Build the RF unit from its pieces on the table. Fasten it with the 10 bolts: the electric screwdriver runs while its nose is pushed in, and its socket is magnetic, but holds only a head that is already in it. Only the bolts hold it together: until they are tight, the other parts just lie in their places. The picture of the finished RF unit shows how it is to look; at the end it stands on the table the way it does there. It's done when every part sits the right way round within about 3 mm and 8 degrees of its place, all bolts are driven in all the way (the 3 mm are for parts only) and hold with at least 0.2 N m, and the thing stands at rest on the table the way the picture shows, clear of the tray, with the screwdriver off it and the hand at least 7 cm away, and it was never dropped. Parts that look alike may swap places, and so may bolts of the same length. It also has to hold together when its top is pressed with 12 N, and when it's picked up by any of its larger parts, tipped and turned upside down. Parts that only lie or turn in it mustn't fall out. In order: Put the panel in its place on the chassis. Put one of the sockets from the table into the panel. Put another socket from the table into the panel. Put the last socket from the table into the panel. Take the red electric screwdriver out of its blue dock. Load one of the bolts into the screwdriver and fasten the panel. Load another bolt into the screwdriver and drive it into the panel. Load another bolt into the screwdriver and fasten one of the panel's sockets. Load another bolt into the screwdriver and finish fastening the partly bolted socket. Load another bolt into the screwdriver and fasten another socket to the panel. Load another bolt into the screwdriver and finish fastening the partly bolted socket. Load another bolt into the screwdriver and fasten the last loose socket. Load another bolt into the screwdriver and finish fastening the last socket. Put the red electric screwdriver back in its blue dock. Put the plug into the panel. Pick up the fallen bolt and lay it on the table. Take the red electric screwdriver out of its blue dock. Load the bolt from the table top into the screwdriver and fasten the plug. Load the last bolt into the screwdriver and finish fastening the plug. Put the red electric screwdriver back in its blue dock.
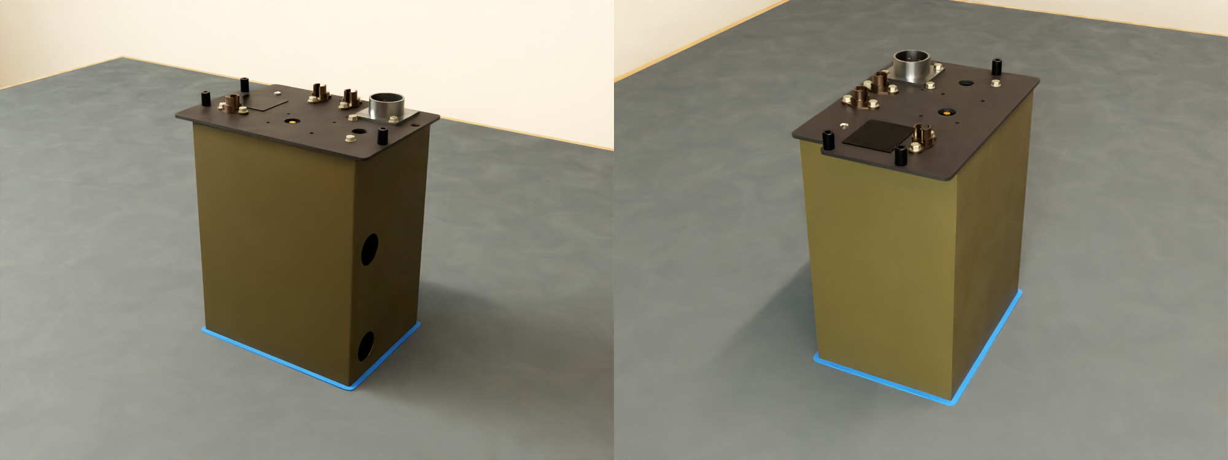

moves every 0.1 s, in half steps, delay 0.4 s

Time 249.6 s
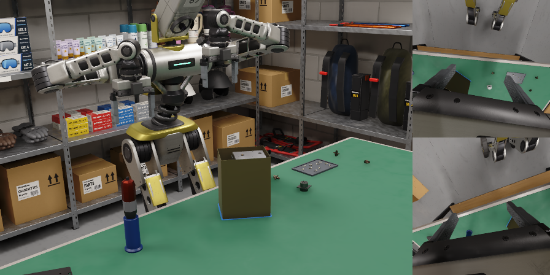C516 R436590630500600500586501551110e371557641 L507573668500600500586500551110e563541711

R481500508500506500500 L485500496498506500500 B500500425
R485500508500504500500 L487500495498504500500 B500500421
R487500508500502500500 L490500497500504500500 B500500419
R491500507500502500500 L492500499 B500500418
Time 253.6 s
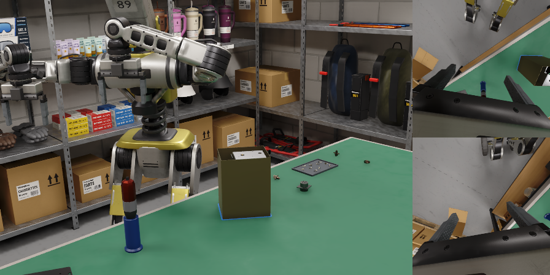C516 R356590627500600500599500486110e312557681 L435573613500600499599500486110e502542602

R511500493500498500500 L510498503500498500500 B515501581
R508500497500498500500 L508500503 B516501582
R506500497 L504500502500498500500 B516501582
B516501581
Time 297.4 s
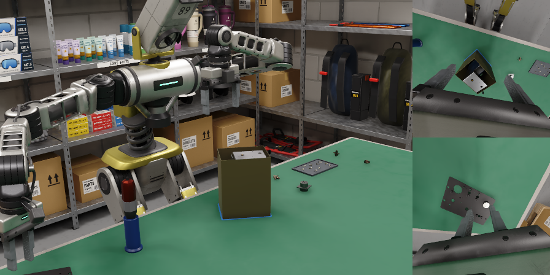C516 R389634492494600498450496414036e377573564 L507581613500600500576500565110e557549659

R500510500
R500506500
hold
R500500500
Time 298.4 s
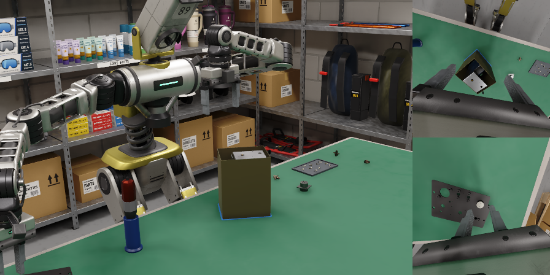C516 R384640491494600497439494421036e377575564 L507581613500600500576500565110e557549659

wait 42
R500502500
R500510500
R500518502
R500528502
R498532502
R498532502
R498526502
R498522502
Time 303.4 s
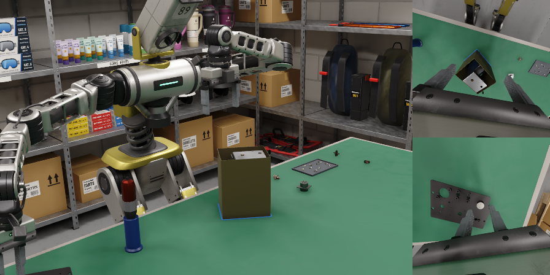C516 R384642492494600497439494421036e378575564 L507581613500600500576500565110e557549659

R498516498
R498512498
R500510498
R502508498
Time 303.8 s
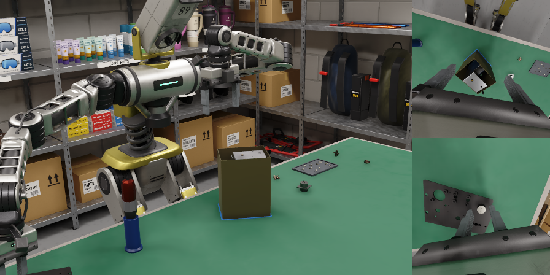C516 R384649492494600498439494421036e378578564 L507581613500600500576500565110e557549659

hold
hold
R500500500
hold
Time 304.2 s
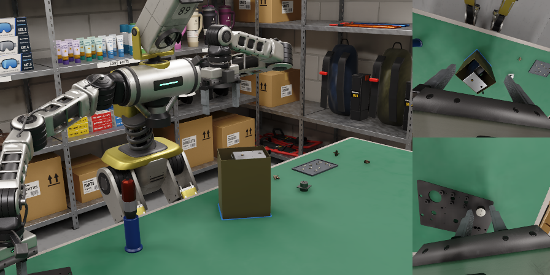C516 R384651492494600497439494421036e380579563 L507581613500600500576500565110e557549659

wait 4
R500500500500500502464
hold
R500500500500500500500
R500500500
hold
hold
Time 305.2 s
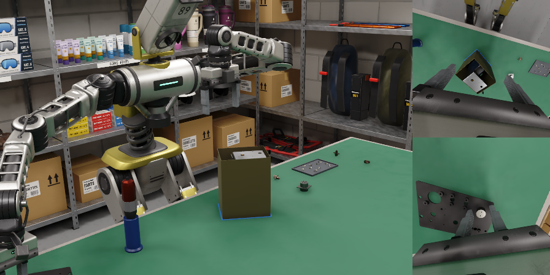C516 R384652492493600497439494421035e380579563 L507581613500600500576500565110e557549659

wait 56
R500498500 L498502500498500502488
R500496500 L496506500495498507500e510500515
R500490500e500490498 L494510503489496513481
R500482500 L493514505482492522500
R502470504502498498500 L488520503477490531488
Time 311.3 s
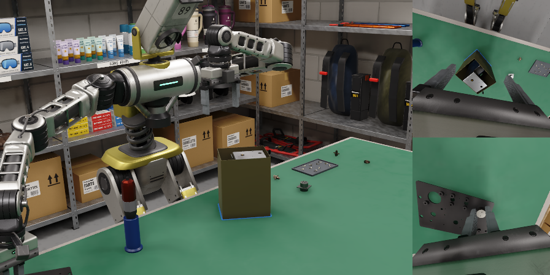C516 R384652492493600498439494421019e380579563 L507581613500600500576500565110e557549659

R507456511504494498500 L486526502472488537500
R514442519504490496500 L484526502469488544489
R521434526505484493500 L484528504465488548500
R536428534507476491500 L485528506465488550488
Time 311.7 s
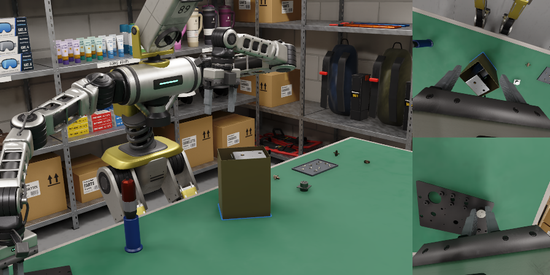C516 R384650492493600497439494421019e380578563 L505584613488599490572516567076e561551664

R551426542509470489500 L483524506468488552500
R556424552509466489500 L485522506470490552488
R557424556511462487500 L487522506470490552500
R557424560510460485500 L485522506470492554493
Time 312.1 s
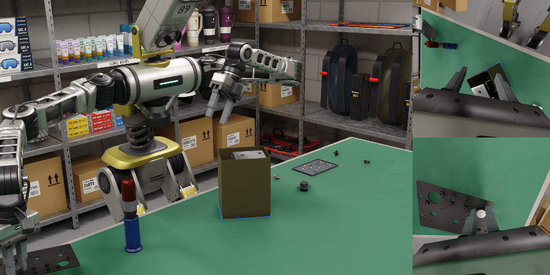C516 R388638496497600499447498415019e374573566 L502590613459584465554553565053e569567680

R559426560508460485500 L485520508472494556500
R561430557508462483500 L487518510474496553500
R558436554508462483500 L491518509473496549500e465562560
R556438554506464483500 L493518509475496547500
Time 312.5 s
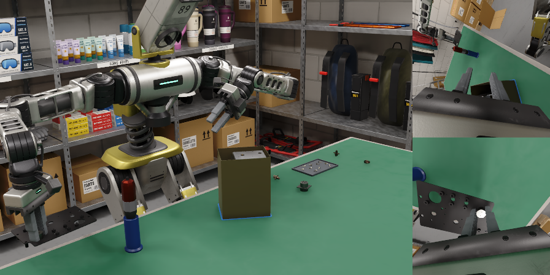C516 R398624505503600505467505406019e368569570 L499594615438558447528579554040e570584702

R557440558506462483500 L493518511475498549500
R557442562504460481500 L491516513475500549503
R564446563504458479500 L491516511475502549500e392608520
R566446565503456477500 L491514511475504547496e376604508
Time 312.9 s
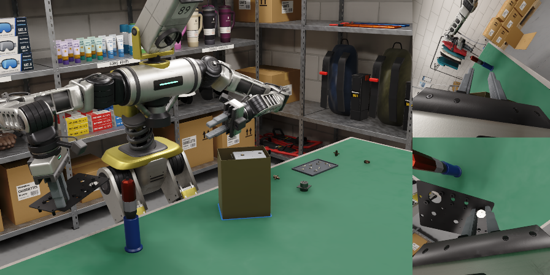C516 R412608519513598512500512401019e365567572 L496599617424514436487593535033e563598718

R570450566503454475500 L491512511477502543500
R570456568501454474500e509490493 L491508507482502534500e405556493
R572458570499456472500 L490504501488502521500
R573456572499456470500 L490498497493502513500e456524487
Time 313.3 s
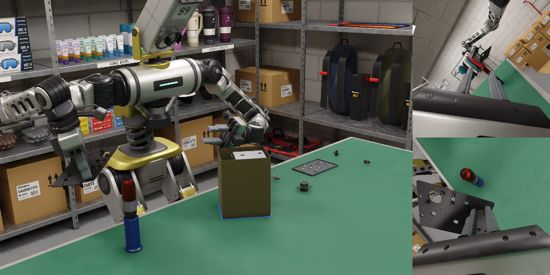C516 R423597531521596518527512405019e365566572 L495602619425479437458588521036e545619725

R575460572499454470500 L492496497
R577462572497456470500 L494496497e481510492
R577462574494456468500 L498498498500500500500
R577462574492458467500
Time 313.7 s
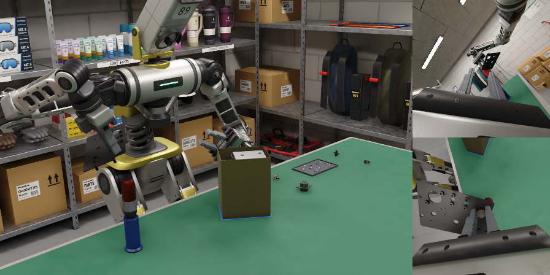C516 R440586547532591527562501422019e367565570 L493604620433452443436576510032e525632724

R577464574492458465500 L500500500
R579466574492458465500
R579470574490460463500e542496477
R579476574488462461500
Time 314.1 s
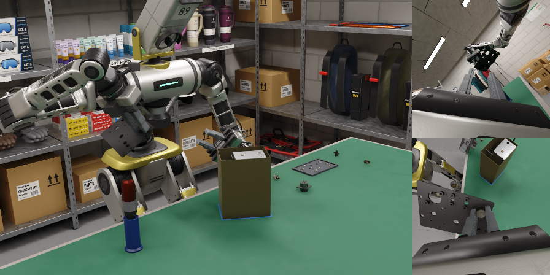C516 R456578563542584535583481447019e372565567 L492603620434450444435575510032e520635722

R575486572485462459500
R572498568485462459500
R576504570485464459500e552514480
R581508575483466458500
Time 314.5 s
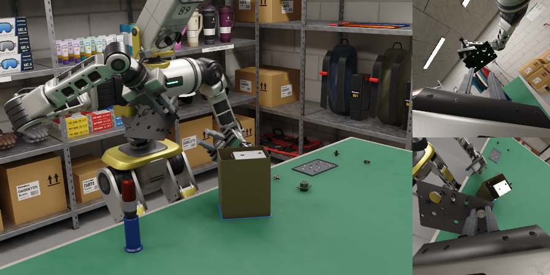C516 R473572579551575543586455476019e380565562 L492603619434450444435575510032e520634722

R581514573481470458500 L500500500
R574518568484472462500
R563516557486478467500
R549514545489482471500e546516495
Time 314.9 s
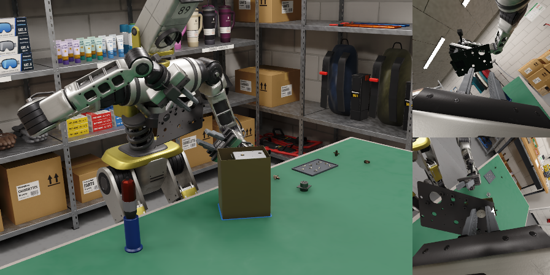C516 R489572594559563550571430506019e389567558 L492603620434450444435575510032e520634722

R534510532492488479500
R523504522494492487500
R511500511
hold
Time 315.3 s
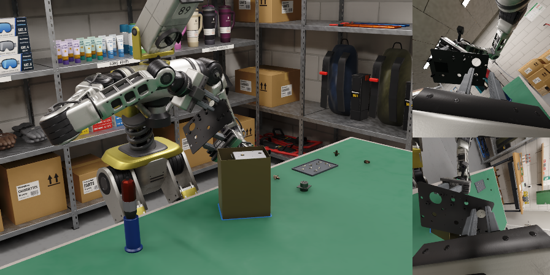C516 R503576609565553555546416527019e403572555 L492603619434450444435575510032e520634722

hold
hold
hold
hold
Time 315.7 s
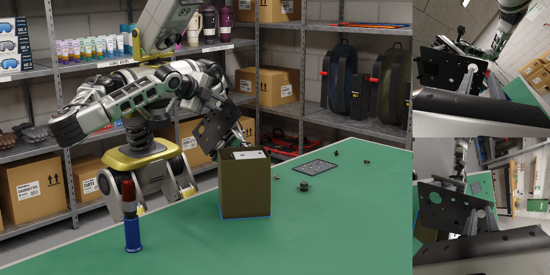C516 R507577613566550557538413532019e408574554 L492603619434450444435575510032e521636722

R500500500498500500500
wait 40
L498498496
L493494491500502498500e493500489
L488490487500502496500
L486488485e490506483
L486490487
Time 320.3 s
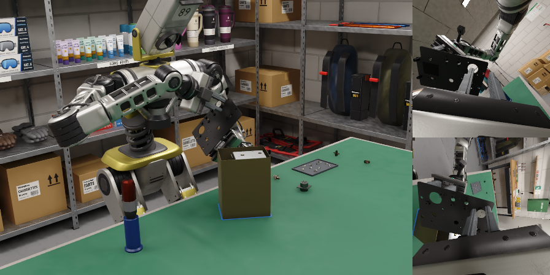C516 R507577613566550556538413533019e409574554 L492603619434450444435575510032e521636722

L491492491
L491494495
L493496495
L494496497
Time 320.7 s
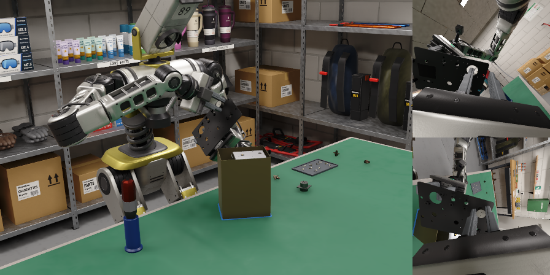C516 R507577613566550556538413533019e408574554 L490602617433451444436576510032e519636719

L496498496
hold
hold
hold
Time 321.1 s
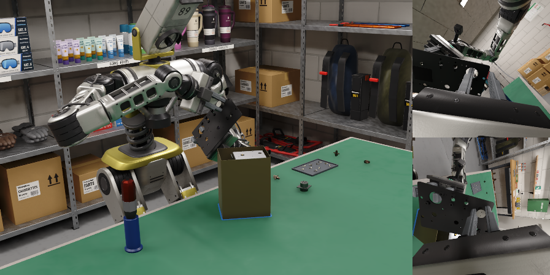C516 R507577613566550556538413533019e408574554 L488600615433451444436576510032e519637717

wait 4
L500500500500500498468
hold
L500500500500500500500
hold
hold
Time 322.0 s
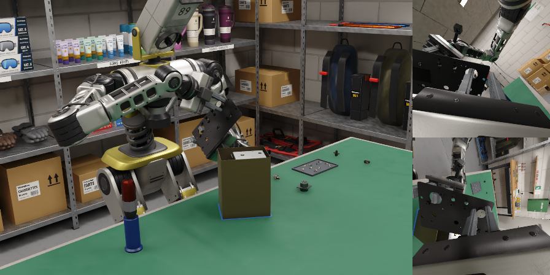C516 R507577613566550556538413533019e408574554 L487600615433451444436576510032e518637717

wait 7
R500498500500500500519
hold
hold
hold
hold
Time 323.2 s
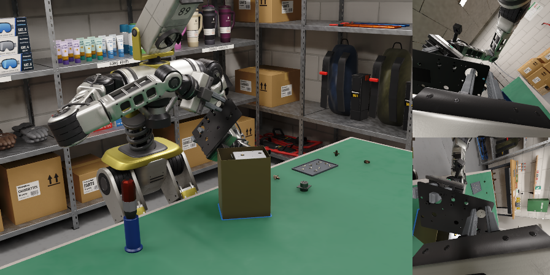C516 R507577613566550556538413533019e408574554 L487600615432452444437577510025e519637717

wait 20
R496498498
R491496495
R485492488
R476486481 L500498502
R467486472496500504500 L502500502500500498500
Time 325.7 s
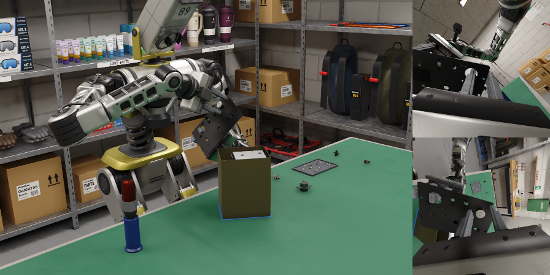C516 R507577613566550556538413533038e408573554 L487600615433452444436576510025e519637717

R457490463493500509500 L506500503500500496500
R446498452488500515500 L510494503501498490500
R433510445482500522500 L512486501502496482500
R424518438475500527500 L517478494505496473500
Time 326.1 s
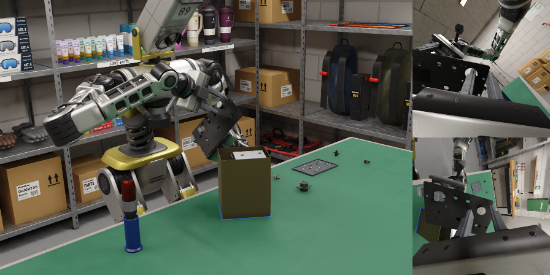C516 R504575610566550556538413533038e405573555 L487600615433452444436576510025e519637717

R420526433471500531500 L521470490506496463500
R418530431470500536500 L522462483507494455500
R414530433468500538500 L522460479508494449500
R412530434468500540500 L520464480508496445500
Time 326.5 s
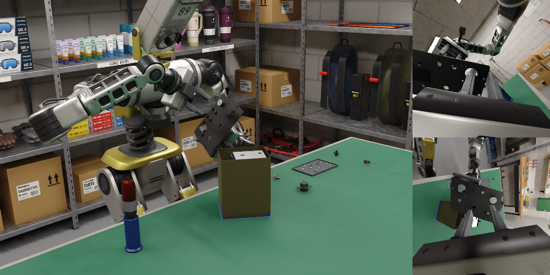C516 R492575600560562551547421540038e395570556 L489599615430457442442581511025e523635718

R410530432468500540500e473482511 L522468481508498445500
R412530432468500538500 L524476481510500445500e575418449
R414530435468500536500e475492511 L524484479510504445500
R425528440472500533500 L526492479510506445500e547436434
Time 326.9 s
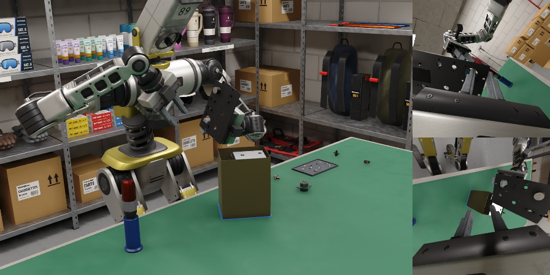C516 R475580586542584535563445554038e387567559 L494592612423485438470594515025e544624714

R438520451477500529500e483492510 L526490483508508445500
R454520463482500522500 L526498485510510447500
R469510473487500514500 L530496484510514449500
R482508486493500509500 L530502484512516450500
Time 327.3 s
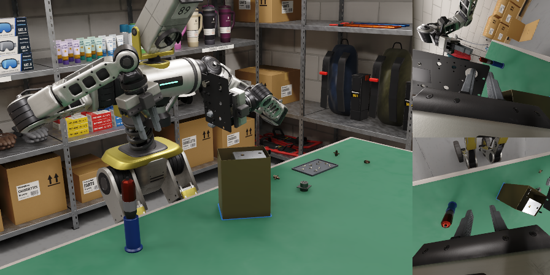C516 R456587571517597514574478563038e381565561 L498587608424523439511597524025e561606703

L532504484514518450500
L533510486516520450500
L529514487517520452500
L528522485517522454500
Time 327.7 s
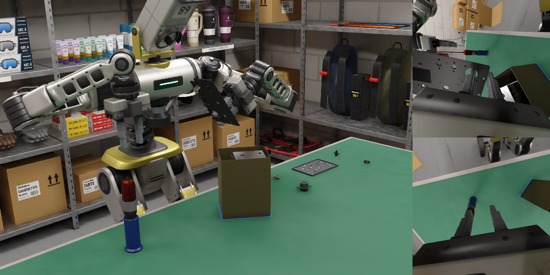C516 R446590564502600502576497565038e378564563 L504586605434553447546584528025e567592689

L530528482519524456500
L531532486521524457500
L529536491522524459500
L525534493520522465500e482460464
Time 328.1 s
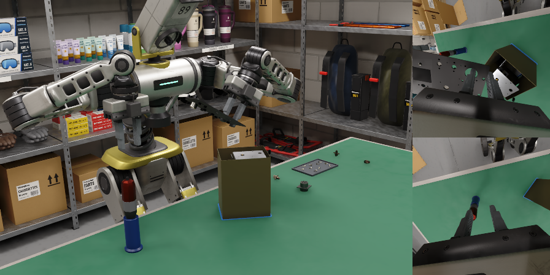C516 R444591562499600500576501565038e378564563 L511589601457584466580553528025e567579674

L523528493517518474500e485454474
L519518494512512481500e488462481
Re498502500 L511514495509508487500
L506510497505506493500e493488493
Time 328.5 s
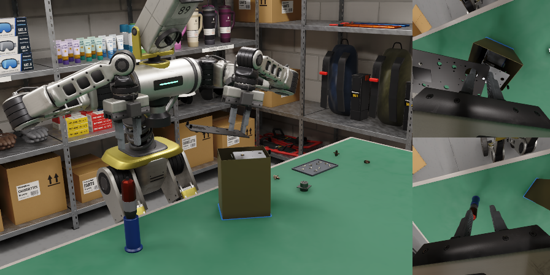C516 R444591562499600500576501565038e378564563 L518597598483598487597519517025e562571662

L502502498
hold
hold
hold
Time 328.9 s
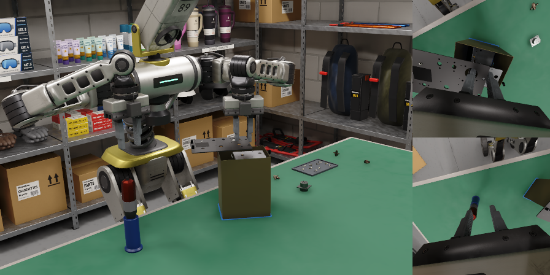C516 R445590562500600500576500565038e378563563 L522601597499600499600501508025e559563657

hold
L500498500498500504500
hold
hold
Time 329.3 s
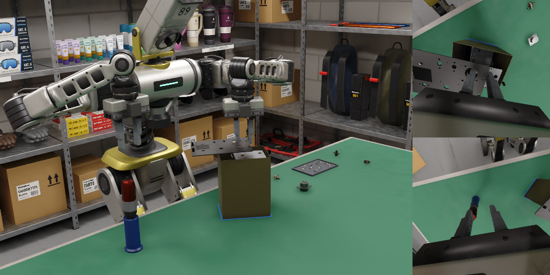C516 R445590562500600500576500565038e379565563 L522602597501600500600499506025e558562657

hold
hold
hold
hold
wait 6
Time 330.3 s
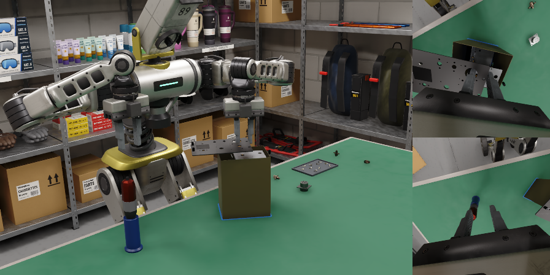C516 R445591562500600500576500565038e379565563 L522602597500600500600500506025e559562657

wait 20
L504498504
L511498505
L523498509498498502500
L532496514496498502500
L543498521
L547500525496500504500
L543504521496500502500
L532504516
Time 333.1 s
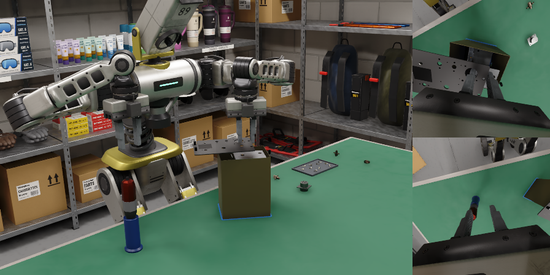C516 R444591562500600500576500565038e379565563 L525602598500600500600500507025e560563659

L521508510500500496500
L513512507499500494500
L506514503499500492500
L504512502499500494500
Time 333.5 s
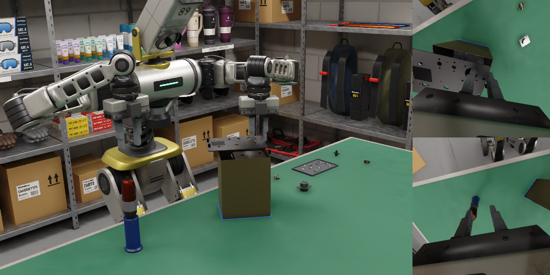C516 R445590562500600500576500565038e379565563 L534603602499600497600502507025e565564668

L502508500500500496500
L500504500500500498500
L496502500
L492502499
